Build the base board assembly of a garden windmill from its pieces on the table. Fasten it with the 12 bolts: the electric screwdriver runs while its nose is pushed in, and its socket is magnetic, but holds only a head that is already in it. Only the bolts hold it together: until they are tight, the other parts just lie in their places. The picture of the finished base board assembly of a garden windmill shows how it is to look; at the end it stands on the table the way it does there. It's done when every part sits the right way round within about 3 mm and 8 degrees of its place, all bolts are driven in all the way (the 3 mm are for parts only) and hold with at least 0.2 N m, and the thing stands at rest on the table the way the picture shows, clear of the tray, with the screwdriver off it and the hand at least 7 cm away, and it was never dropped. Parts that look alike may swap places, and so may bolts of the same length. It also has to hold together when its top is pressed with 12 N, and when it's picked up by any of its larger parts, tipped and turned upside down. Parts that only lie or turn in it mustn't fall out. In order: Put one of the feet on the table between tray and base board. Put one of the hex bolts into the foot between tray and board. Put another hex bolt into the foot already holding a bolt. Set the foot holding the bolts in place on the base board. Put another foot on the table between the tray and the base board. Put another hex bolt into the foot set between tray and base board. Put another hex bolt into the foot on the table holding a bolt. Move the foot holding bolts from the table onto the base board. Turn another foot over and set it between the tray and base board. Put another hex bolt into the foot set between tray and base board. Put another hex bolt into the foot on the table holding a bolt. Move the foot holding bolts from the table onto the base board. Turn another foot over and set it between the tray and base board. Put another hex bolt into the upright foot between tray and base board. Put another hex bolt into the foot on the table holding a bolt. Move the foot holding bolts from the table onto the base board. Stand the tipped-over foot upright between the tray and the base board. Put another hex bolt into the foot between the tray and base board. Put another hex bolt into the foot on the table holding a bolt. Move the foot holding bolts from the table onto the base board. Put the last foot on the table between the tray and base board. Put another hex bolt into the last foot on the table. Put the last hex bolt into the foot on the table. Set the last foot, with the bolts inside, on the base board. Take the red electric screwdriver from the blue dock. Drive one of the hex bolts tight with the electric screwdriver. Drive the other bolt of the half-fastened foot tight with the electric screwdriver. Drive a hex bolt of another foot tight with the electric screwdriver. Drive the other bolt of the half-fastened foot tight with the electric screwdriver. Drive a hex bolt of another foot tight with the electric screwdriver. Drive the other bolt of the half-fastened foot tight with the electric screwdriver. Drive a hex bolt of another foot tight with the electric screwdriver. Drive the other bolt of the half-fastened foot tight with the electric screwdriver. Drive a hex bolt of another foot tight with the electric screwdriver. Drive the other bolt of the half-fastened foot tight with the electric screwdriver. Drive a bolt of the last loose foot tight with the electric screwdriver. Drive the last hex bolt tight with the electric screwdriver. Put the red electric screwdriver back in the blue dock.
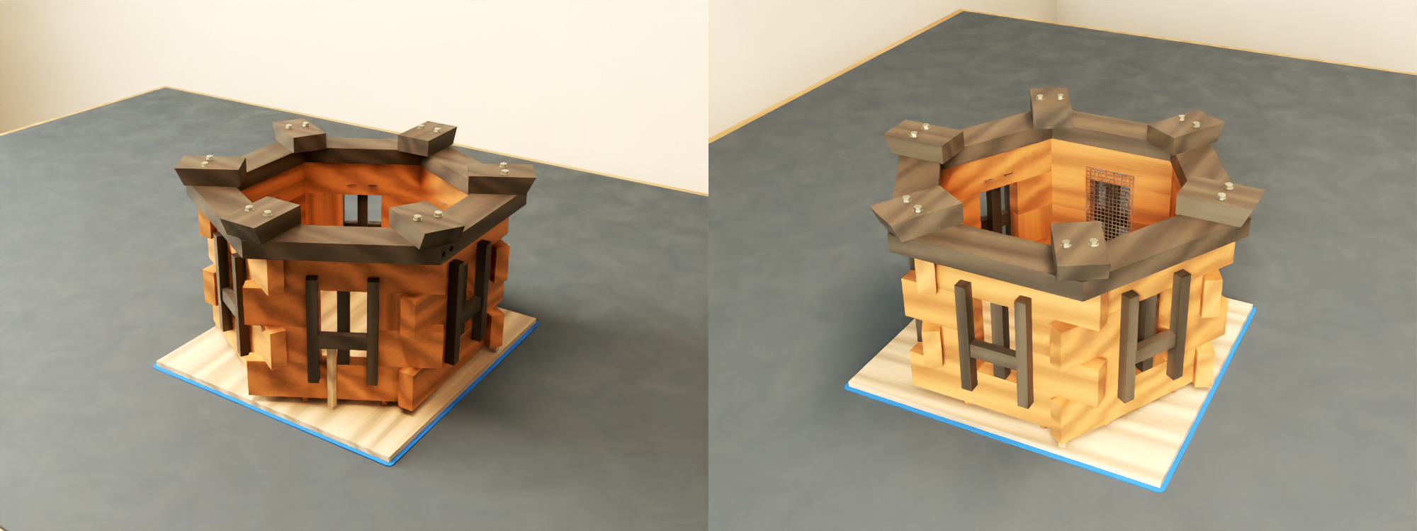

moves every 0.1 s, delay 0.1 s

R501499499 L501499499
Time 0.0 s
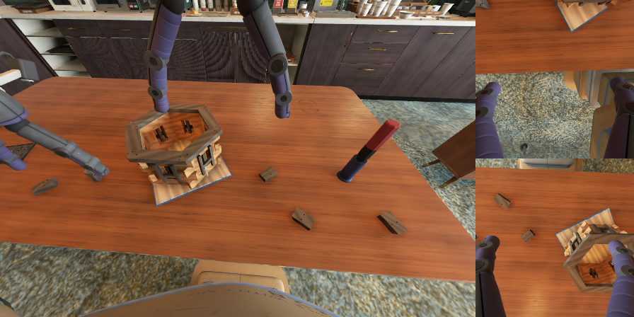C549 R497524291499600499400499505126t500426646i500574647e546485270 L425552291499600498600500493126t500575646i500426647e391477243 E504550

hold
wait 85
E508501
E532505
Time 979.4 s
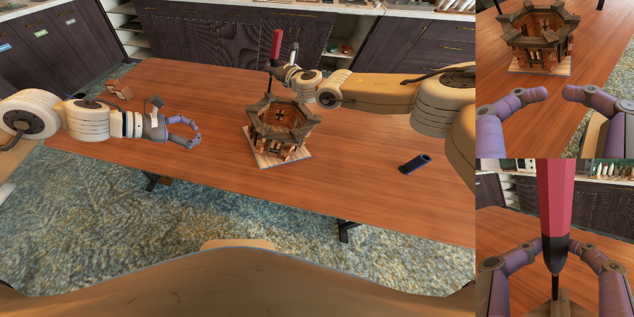C555 R536571411474516595596500527023t500480645i500520646e589539304 L473584333578552535541500409015t500516630i500485630e380567274 E500555

Rt500525489
hold
hold
hold
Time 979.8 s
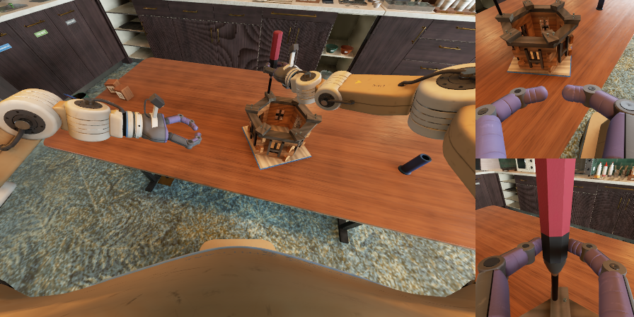C555 R536572411474516595596500527023t500480646i500519646e589539304 L473584333578552535541500409015t500516630i500485630e380567274 E500555

Ri500462479
R500504498
hold
R501505498
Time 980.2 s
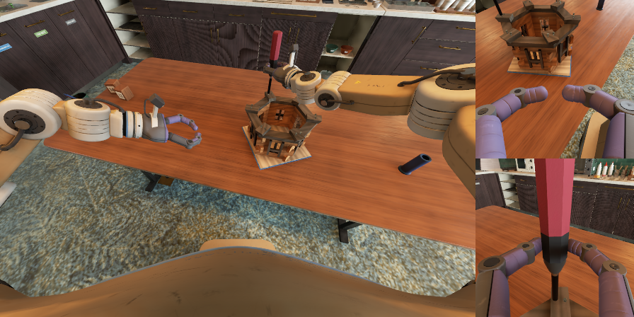C555 R536572411474516595596500527023t500480646i500519646e589539304 L473584333578552535541500409015t500516630i500485630e380567274 E500555

hold
hold
R501505497
hold
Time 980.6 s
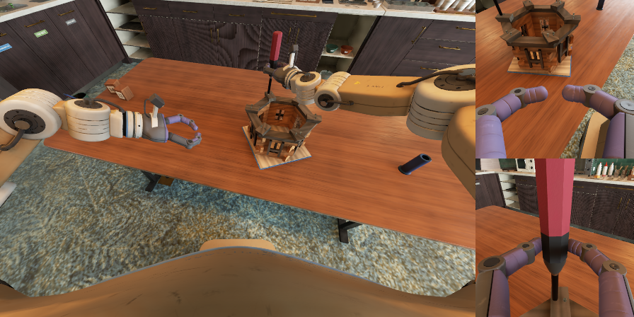C555 R536572411474516595596500527023t500480646i500519646e589539304 L473584333578552535541500409015t500516630i500485630e380567275 E500555

Rt500526488
R501505498
hold
R500506498
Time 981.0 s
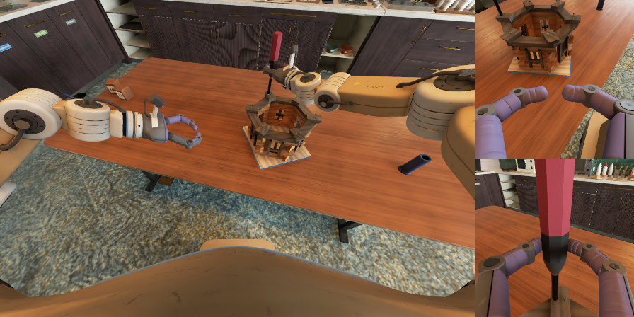C555 R536573412474516595596500527023t500480646i500520646e589540304 L473584333578552535541500409015t500516630i500485630e380567275 E500555

hold
hold
hold
R501506497
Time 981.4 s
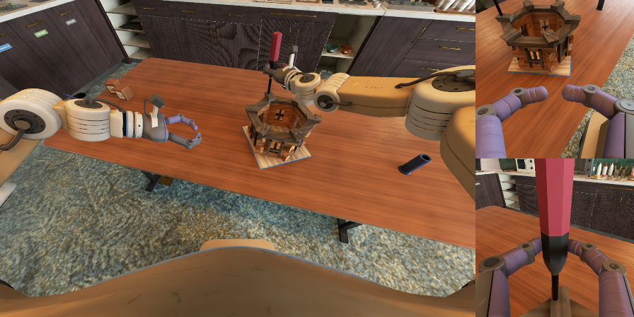C555 R536573412474516595596500527023t500480646i500520646e589540304 L473584333578552535541500409015t500516630i500485630e380567275 E500555

hold
hold
hold
hold
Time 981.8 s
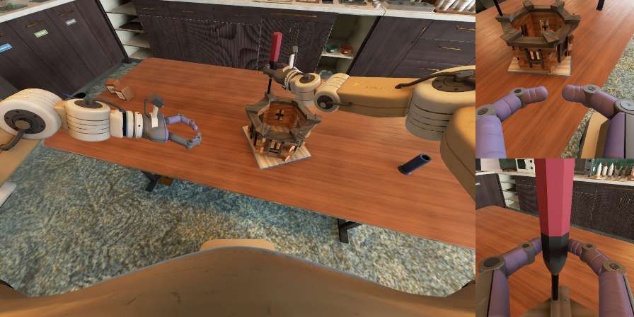C555 R536573411474516595596500527023t500480646i500520646e589540304 L473584333578552535541500409015t500516630i500485630e380567275 E500555

R501506498
hold
hold
hold
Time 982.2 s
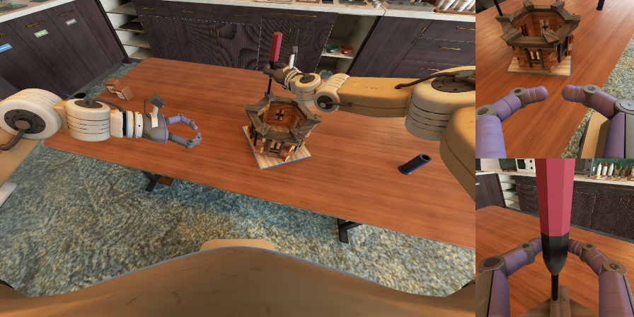C555 R536573412474516595596500527023t500480646i500520646e589540304 L473584333578552535541500409015t500516630i500485630e380567275 E500555

hold
R500506497
hold
hold
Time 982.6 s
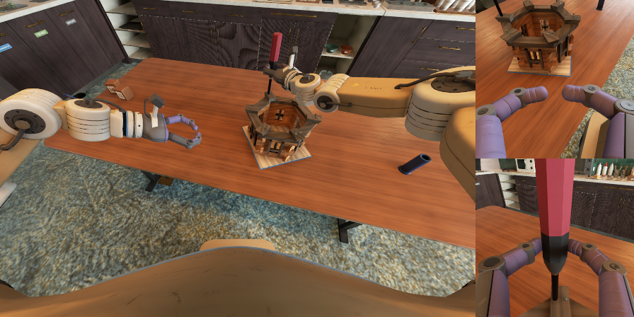C555 R536573411474516595596500527023t500480646i500520646e589540304 L473584333578552535541500409015t500516630i500485630e380567275 E500555

R501506498
hold
hold
Ri500462480
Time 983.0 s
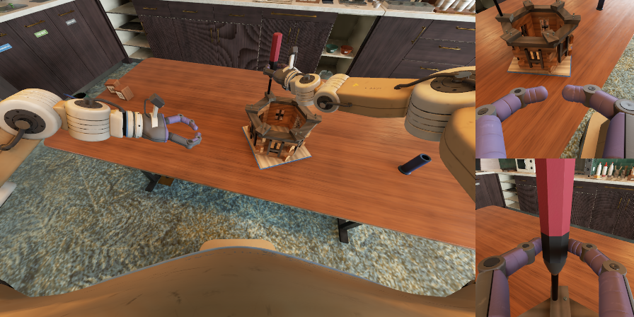C555 R536573412474516595596500527023t500480646i500520646e589540304 L473584333578552535541500409015t500516630i500485630e380567275 E500555

hold
hold
hold
R500506497
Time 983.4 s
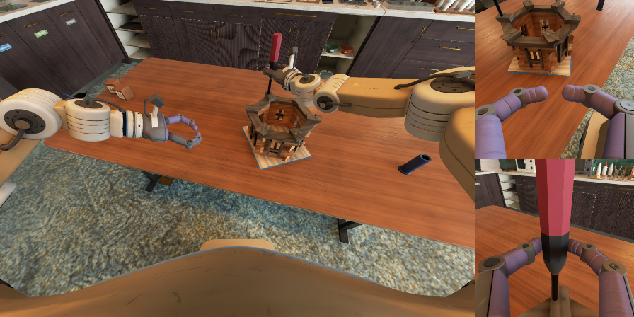C555 R536574412474516595596500527023t500480646i500520646e589540304 L473584333578552535541500409015t500516630i500485630e380567275 E500555

hold
hold
hold
hold
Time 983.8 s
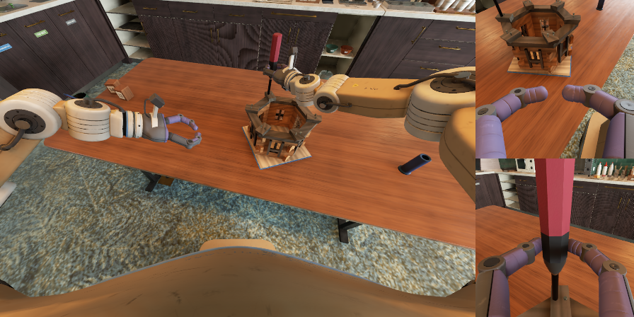C555 R536574412474516595596500527023t500480646i500520646e589540304 L473584333578552535541500409015t500516630i500485630e380567275 E500555

R501506498
hold
hold
hold
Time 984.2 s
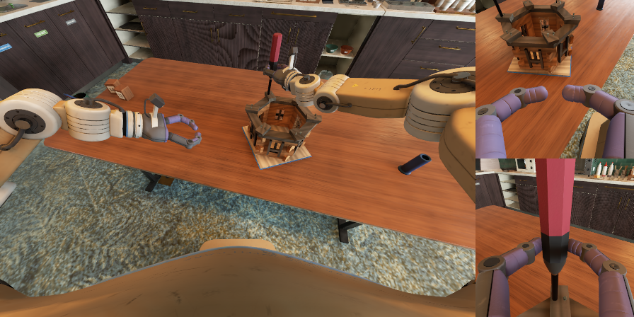C555 R536574412474516595596500527023t500480646i500520646e588540304 L473584333578552535541500409015t500516630i500485630e380567275 E500555

hold
hold
hold
R500506497
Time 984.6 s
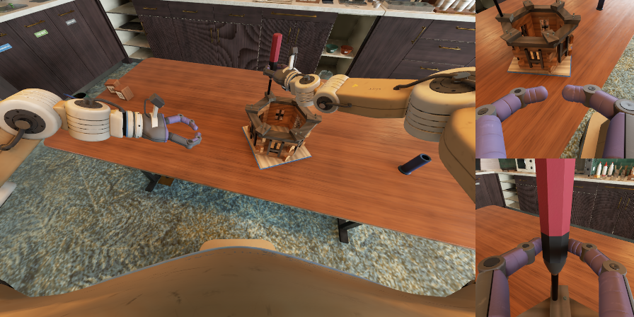C555 R536574412474516595596500527023t500480646i500520646e588540304 L473584333578552535541500409015t500516630i500485630e380567275 E500555

hold
hold
hold
hold
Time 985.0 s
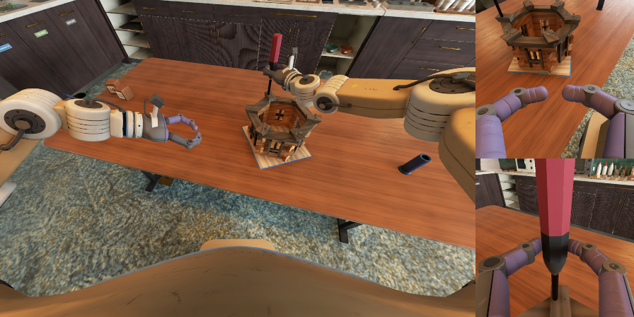C555 R536574412474516595596500527023t500480646i500520646e588541304 L473584333578552535541500409015t500516630i500485630e380567275 E500555

hold
hold
hold
Rt500522490i500458476
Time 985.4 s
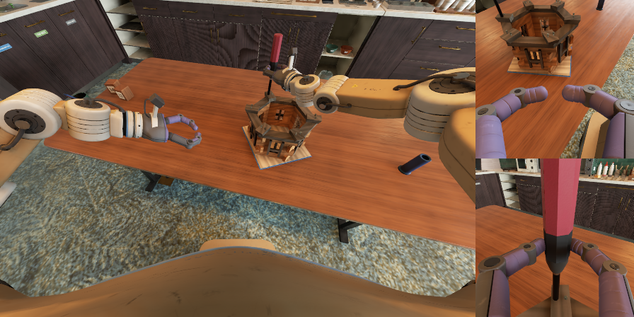C555 R536574411473516595596500527023t500484643i500524649e589541304 L473584333578552535541500409015t500516630i500485630e380567275 E500555

Rt500519492
Rt500523490
R500506498t500524489
Rt500525488i500462479
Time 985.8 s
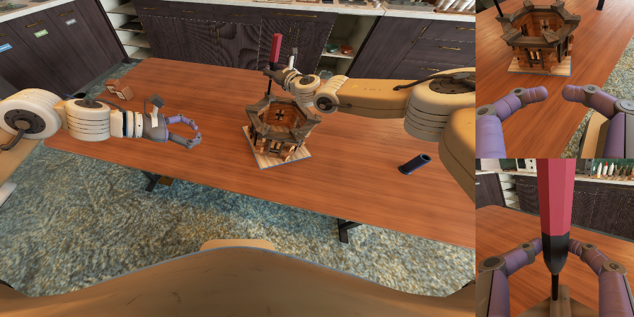C555 R536574412474516595596500527023t500480646i500520646e588541304 L473584333578552535541500409015t500516630i500485630e380567275 E500555

hold
R501506497
hold
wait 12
R500503498
